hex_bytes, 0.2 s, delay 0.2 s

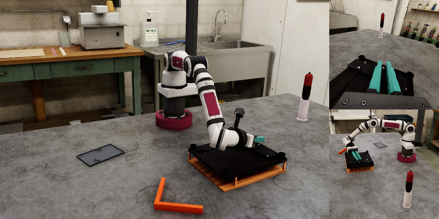R 322 446 941, 68 32 66, 71 -5 -70, 13. Camera 537, 0 34 94, 100 0 0

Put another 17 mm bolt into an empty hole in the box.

8067FF7F5800800800D6A
